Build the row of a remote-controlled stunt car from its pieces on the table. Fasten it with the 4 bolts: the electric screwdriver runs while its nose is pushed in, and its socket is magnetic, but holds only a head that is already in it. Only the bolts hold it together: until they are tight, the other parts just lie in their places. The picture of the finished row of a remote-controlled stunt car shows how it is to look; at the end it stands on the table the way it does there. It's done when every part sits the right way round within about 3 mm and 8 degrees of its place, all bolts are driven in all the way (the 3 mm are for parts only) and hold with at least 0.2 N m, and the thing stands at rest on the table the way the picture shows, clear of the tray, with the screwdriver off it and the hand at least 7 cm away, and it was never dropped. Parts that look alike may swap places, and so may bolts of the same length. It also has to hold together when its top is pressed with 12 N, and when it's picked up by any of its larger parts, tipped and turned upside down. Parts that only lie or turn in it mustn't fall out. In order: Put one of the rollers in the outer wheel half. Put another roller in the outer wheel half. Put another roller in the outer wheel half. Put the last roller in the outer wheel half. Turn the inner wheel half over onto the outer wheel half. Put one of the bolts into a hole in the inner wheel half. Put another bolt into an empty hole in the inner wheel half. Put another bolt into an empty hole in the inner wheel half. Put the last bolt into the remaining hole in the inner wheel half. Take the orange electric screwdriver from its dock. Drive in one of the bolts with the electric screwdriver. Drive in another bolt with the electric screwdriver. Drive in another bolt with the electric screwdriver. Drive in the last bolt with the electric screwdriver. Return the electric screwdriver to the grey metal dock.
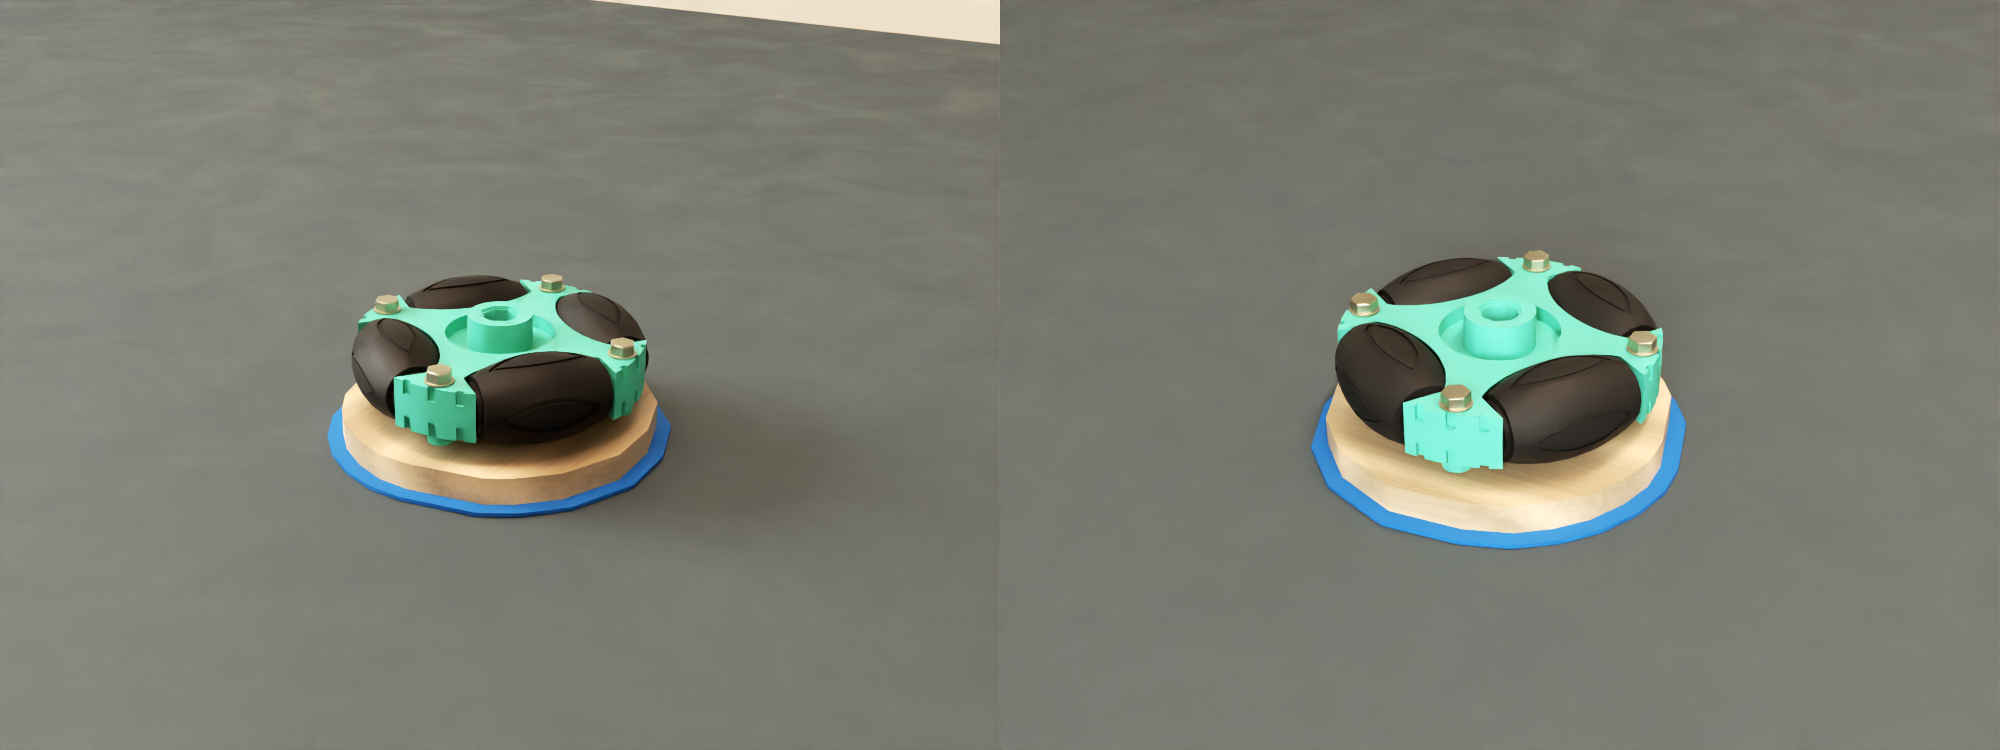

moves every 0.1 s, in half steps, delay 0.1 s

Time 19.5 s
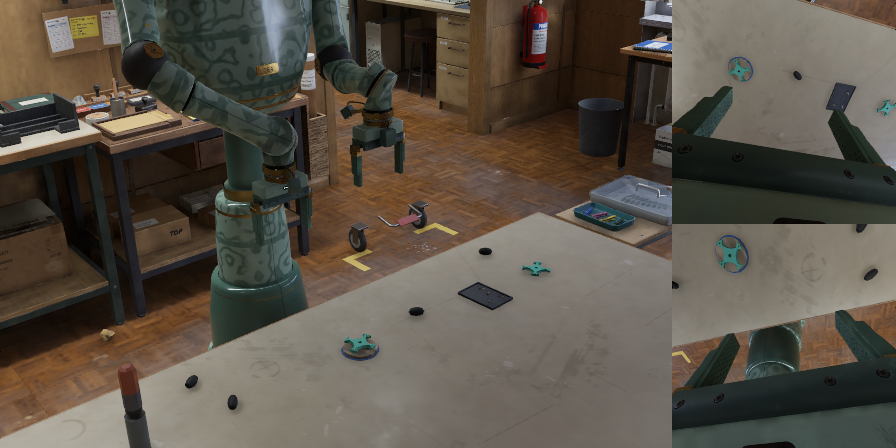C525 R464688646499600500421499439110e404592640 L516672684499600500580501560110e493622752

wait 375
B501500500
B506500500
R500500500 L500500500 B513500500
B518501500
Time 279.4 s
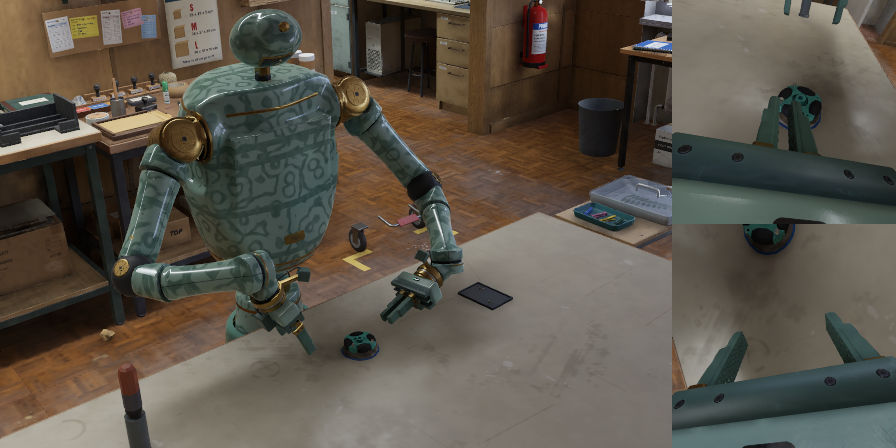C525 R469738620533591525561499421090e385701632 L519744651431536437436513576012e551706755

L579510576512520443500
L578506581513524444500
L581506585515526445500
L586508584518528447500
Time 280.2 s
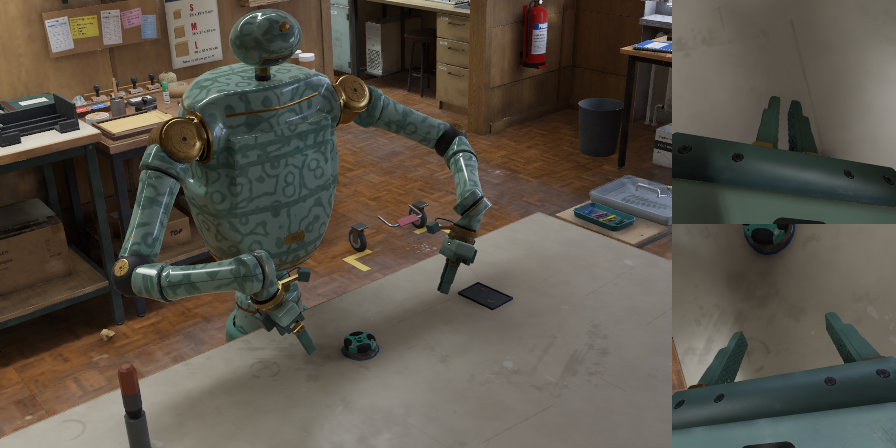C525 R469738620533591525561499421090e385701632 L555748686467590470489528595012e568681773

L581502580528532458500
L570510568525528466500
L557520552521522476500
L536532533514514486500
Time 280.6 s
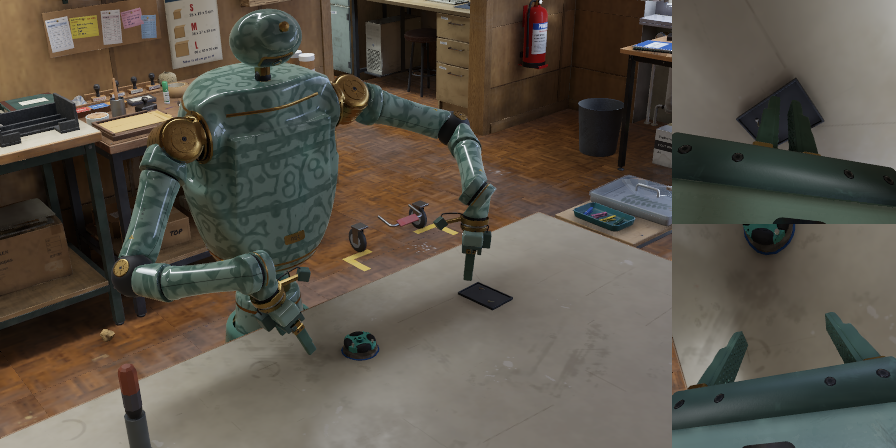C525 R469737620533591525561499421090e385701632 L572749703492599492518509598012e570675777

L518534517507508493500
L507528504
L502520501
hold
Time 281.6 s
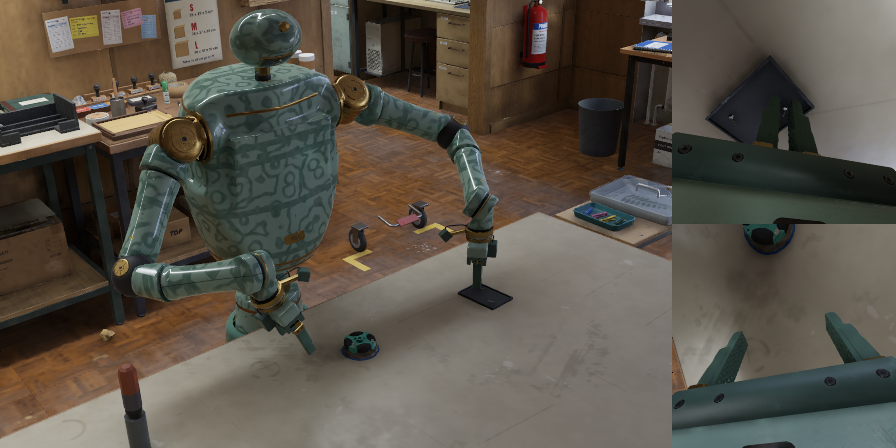C525 R469738620533591525561499421090e385701631 L577757708499600500525501597012e569677776

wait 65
L501504503
L501508506
L499508504
L499508502
L500506500
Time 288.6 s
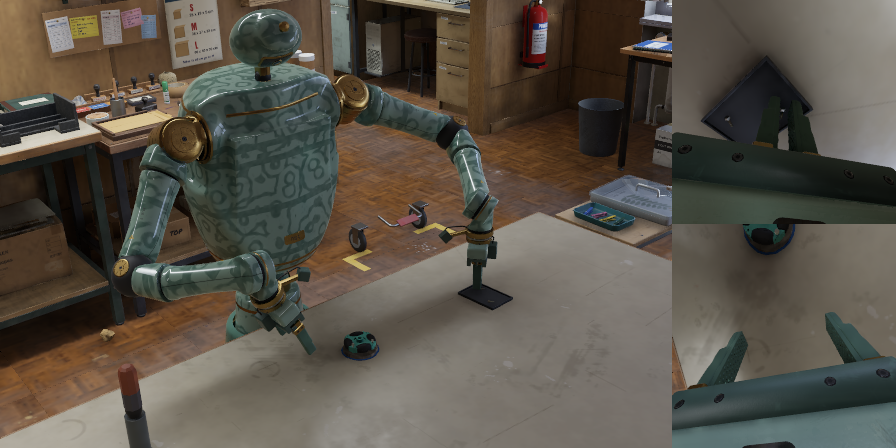C525 R469738620533591525561499421090e385701631 L577759709499600500525501597012e569678776

L500504500
L500502500
hold
L500500500
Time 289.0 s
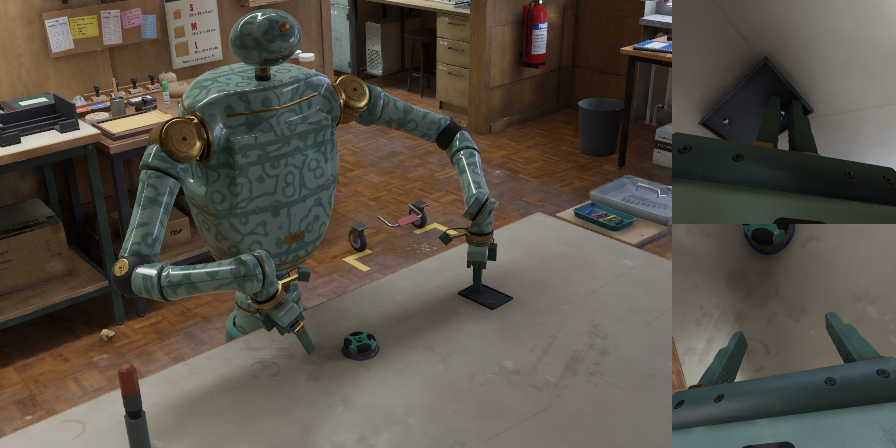C525 R469738620533591525561499421090e385701631 L577760709499600500525501597012e569678776

L500502500500500500495
hold
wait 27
L499498502
L499492502
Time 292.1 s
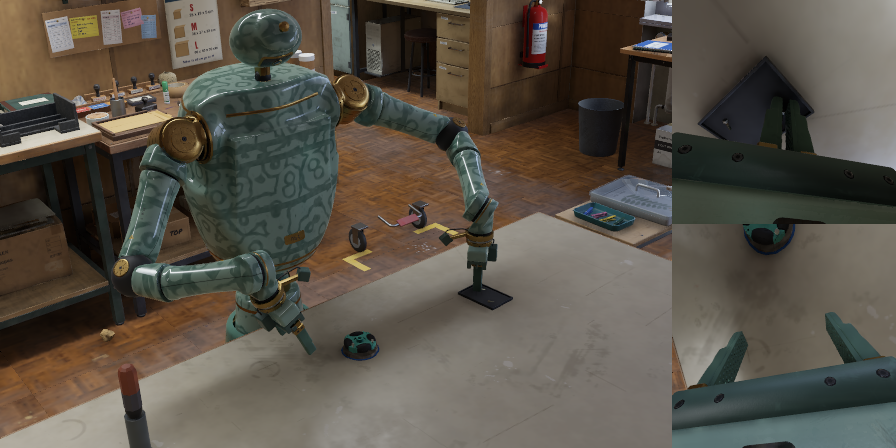C525 R469738620533591525561499421090e385701631 L577760709499600500525501597006e569679776

L497482501
L493470496499498502500
L483464489496496507500
L465470477493492514500
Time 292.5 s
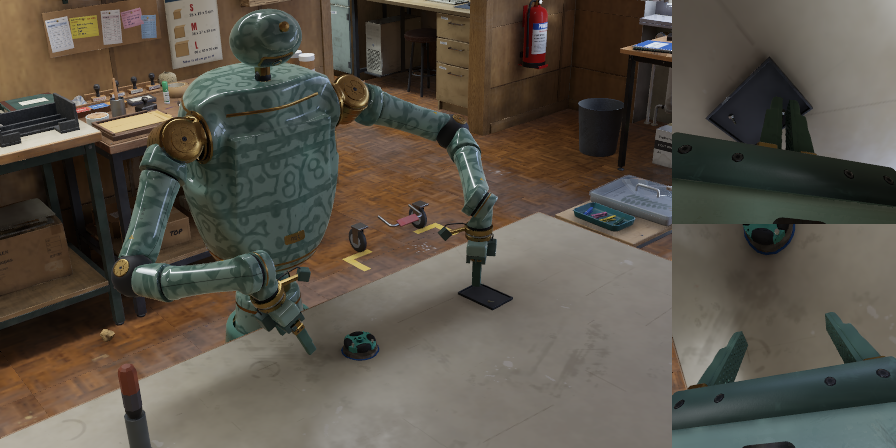C525 R469738620533591525561499421090e385701631 L576754708497600498524503597006e570676777

L446480462489486524500
L427488444488482533500
L411490436487480537500
L401488432486480539500
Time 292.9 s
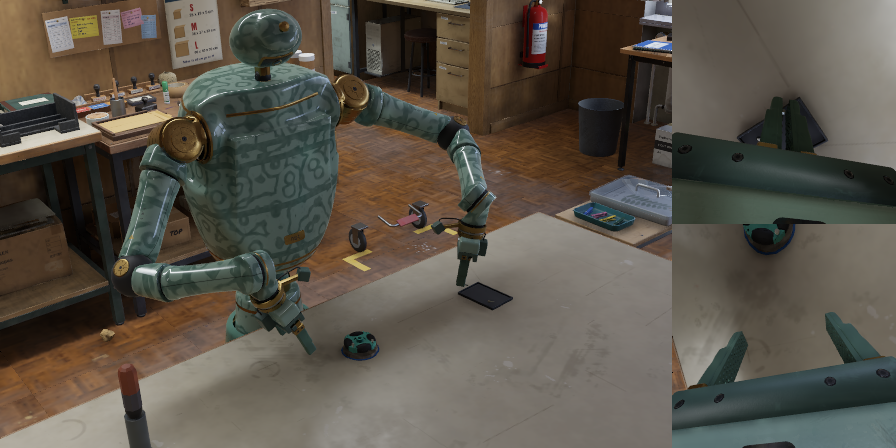C525 R469738620533591525561499421090e385701631 L563751698478597489512513598006e570678774

L400486434487480542500
L406488435488480543500
L411490436490480544500
L412490437490482544500
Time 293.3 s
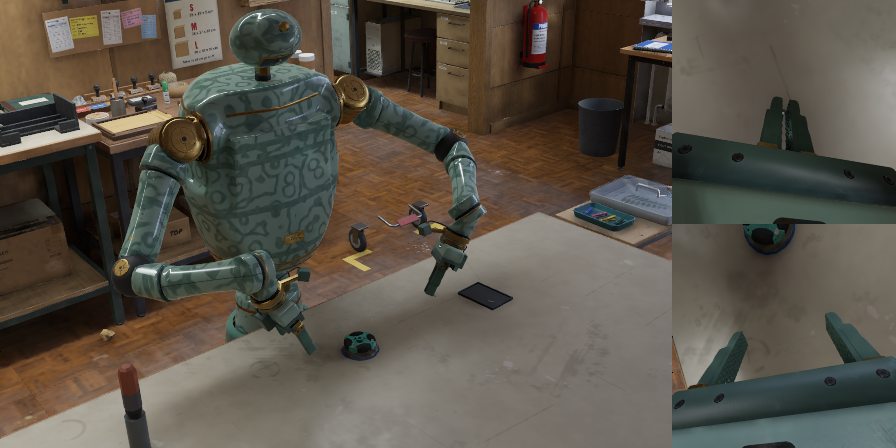C525 R469737620533591525561499421090e385701631 L542748683452585476491522597006e568684768

L413488440492482545500
L413488440493484543500
L414490441495486544500
L413490440495486547500
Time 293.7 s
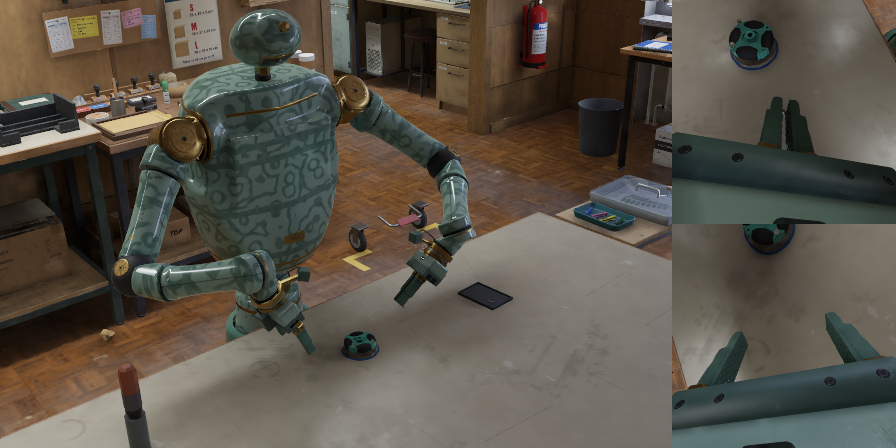C525 R469737620533591525561499421090e385701631 L523746669431563465471520594006e562693760

L411488439496486545500
L414488438497488544500
L422492441497492544500
L433498449497494537500
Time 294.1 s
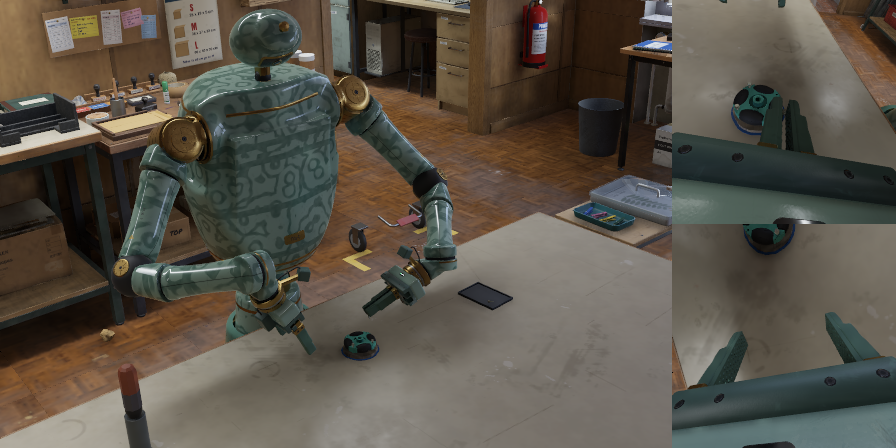C525 R469737620533591525561499421090e385701631 L502743654416532457457508590006e549706748

L447506460498494528500
L467514478501496517500
L481518492500498507500
L493514500
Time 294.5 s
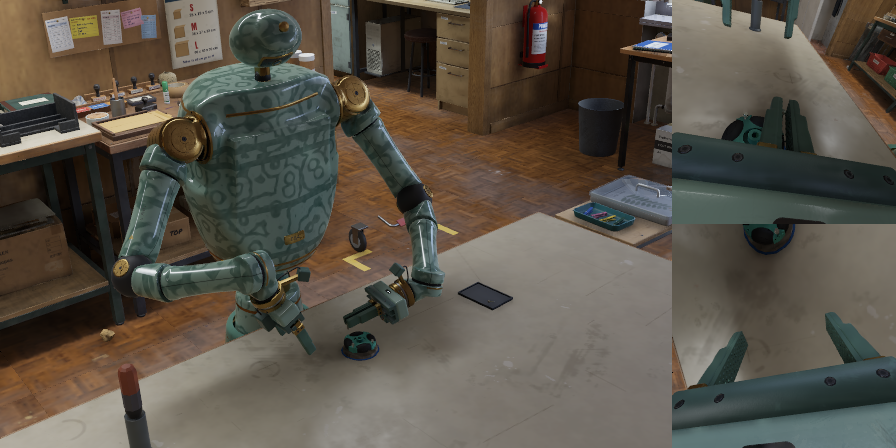C525 R469737620533591525561499421090e385701631 L495745648413519455454501589006e542711742

L499510502
L501506503500500500500
L499504502
L499504502
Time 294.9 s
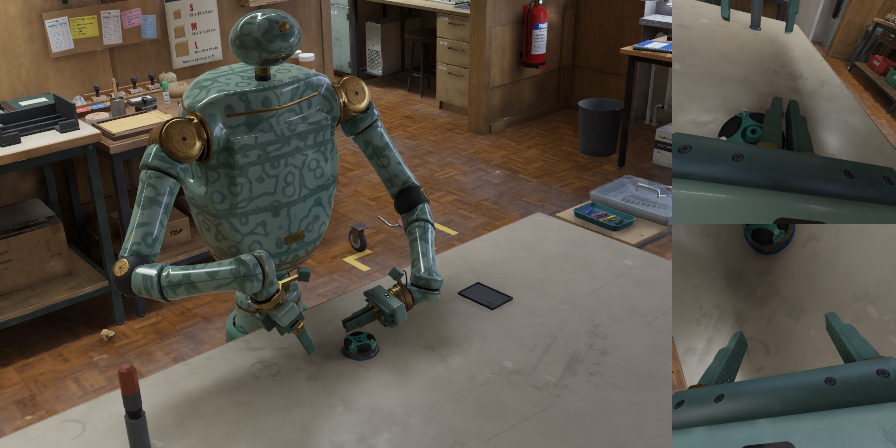C525 R469738620533591525561499421090e385701631 L494747648413519454454501589006e540712741

L499504502
hold
hold
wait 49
L500502500
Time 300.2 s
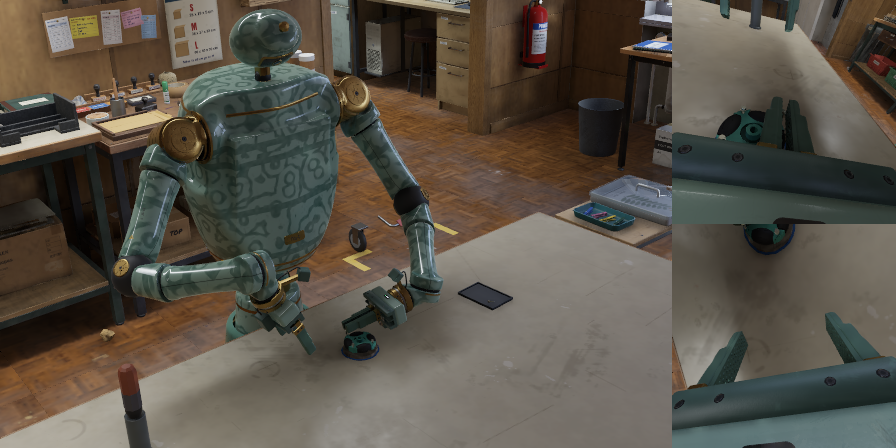C525 R469738620533591525561499421090e385701631 L494747649413519454454501589006e539712741

L500504500
L500504500
L502504501
L502504501
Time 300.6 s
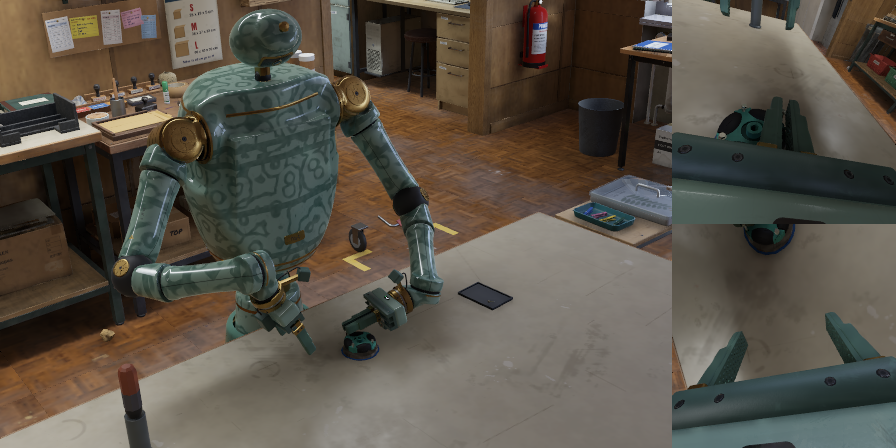C525 R469738620533591525561499421090e385701631 L494749648413519454454501589006e539712741

L500506500
L500508500
L500506500
L502504501
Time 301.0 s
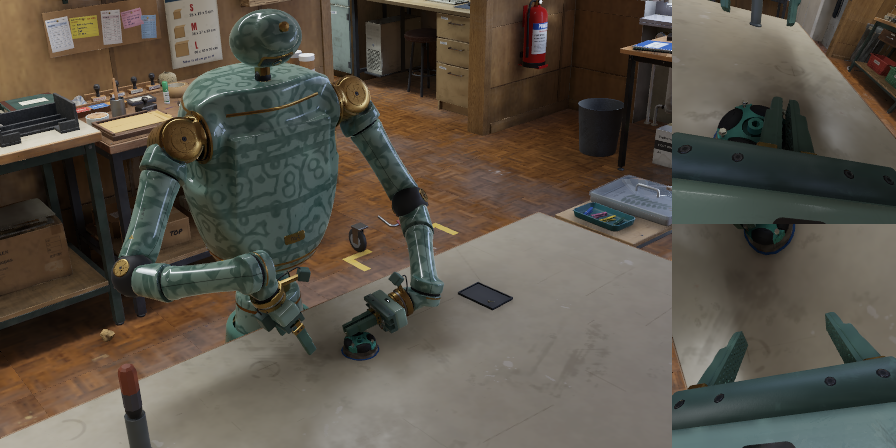C525 R469738620533591525561499421090e385701631 L494750648413519454454501589006e538712740

L501502503
L499502502
hold
hold
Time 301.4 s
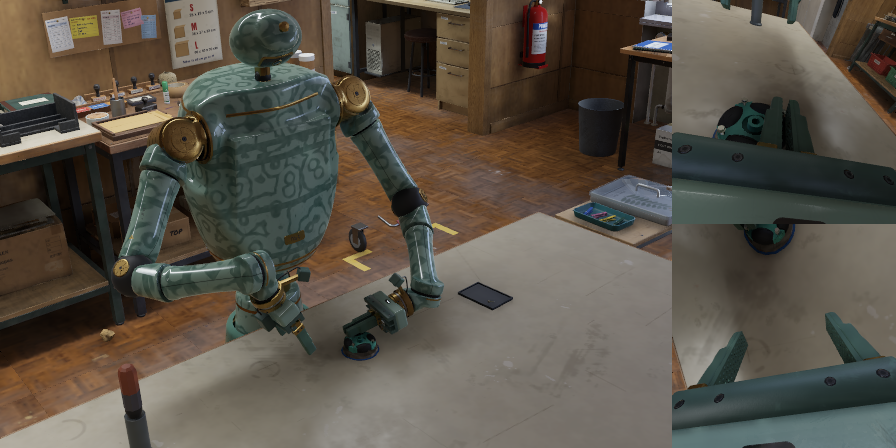C525 R469738620533591525561499421090e385701631 L494751648413519454454501589006e538712740

hold
hold
hold
hold
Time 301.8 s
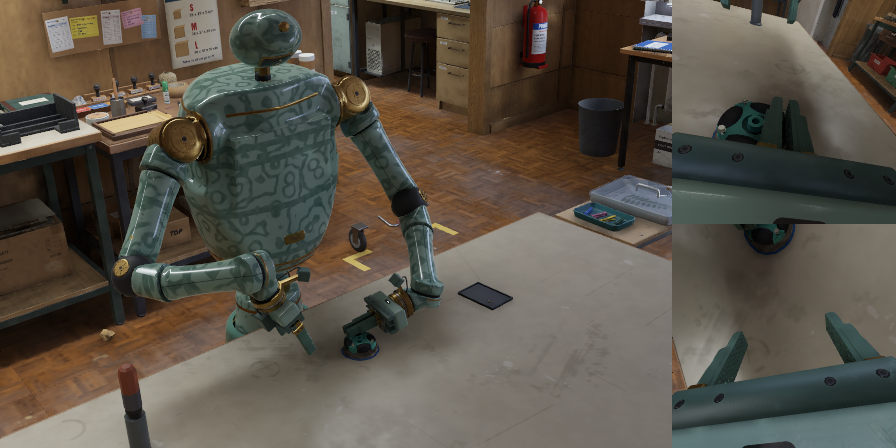C525 R469738620533591525561499421090e385701631 L494751648413519454454501589006e538712740

hold
hold
hold
hold
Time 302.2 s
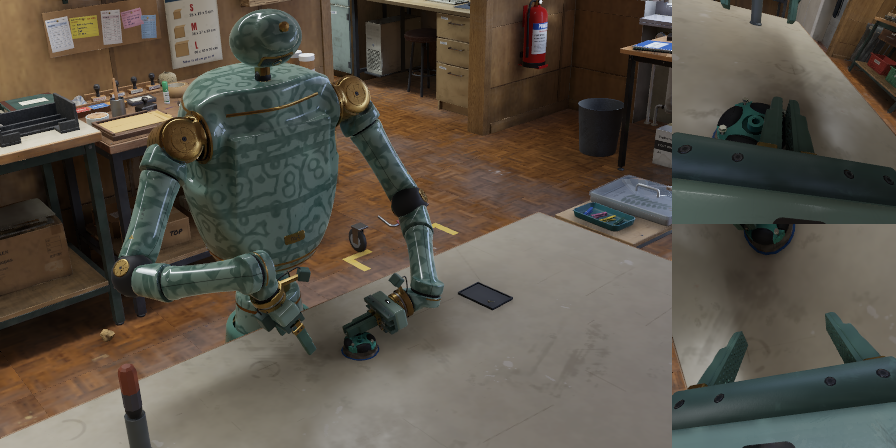C525 R469738620533591525561499421090e385701631 L494751648413519454454501589006e538712740

hold
hold
hold
hold
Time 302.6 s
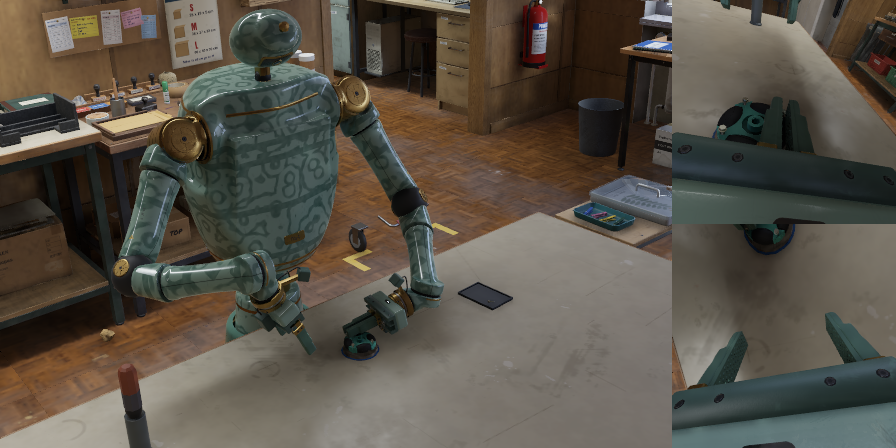C525 R469738620533591525561499421090e385701631 L494751648413519454454501589006e538712740

hold
hold
hold
hold
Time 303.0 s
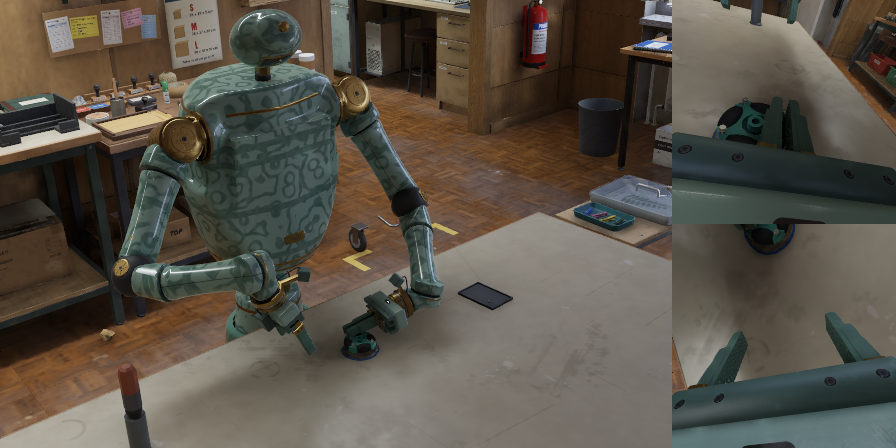C525 R469738620533591525561499421090e385701631 L494751648413519454454501589006e538712740

hold
hold
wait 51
L500498500500500500510
hold
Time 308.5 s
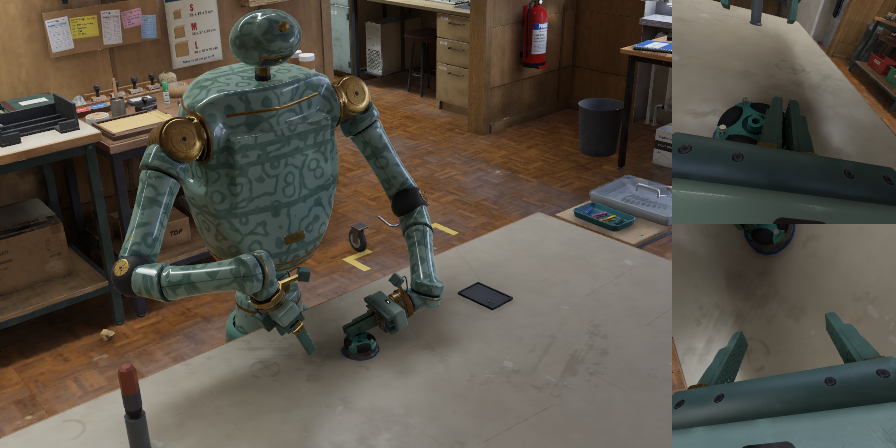C525 R469738620533591525561499421090e385701631 L494751648413519454454501589006e538712740

hold
hold
hold
hold
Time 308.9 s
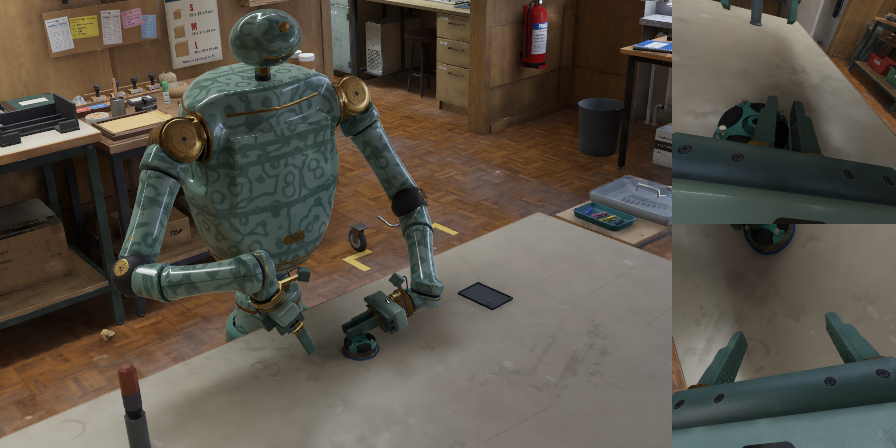C525 R469738620533591525561499421090e385701631 L494750648413519454454501589016e538712740

L499498502
L499492502
L502484504
L510474507498500499500
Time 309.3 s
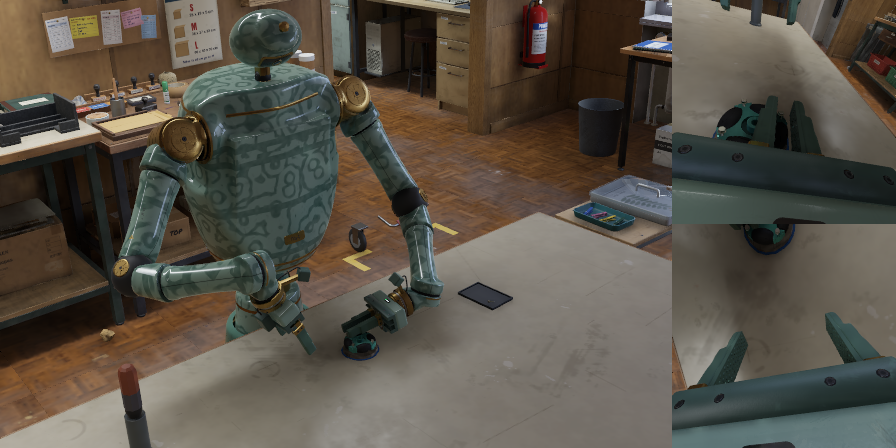C525 R469738620533591525561499421090e385701631 L494750649413519454454501589016e538712741

L517470511494500494497
L525472517488500482507
L534482518479504470500
L539494517472506455500
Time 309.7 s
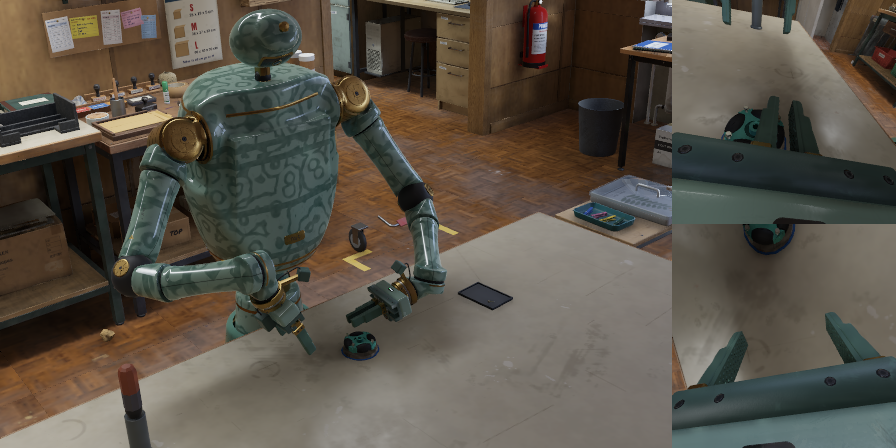C525 R469738620533591525561499421090e385701631 L498744651415523453454509588013e543710746

L544502517466508446500
L544506520465512441500
L548508522465516436500
L551506522468520436500
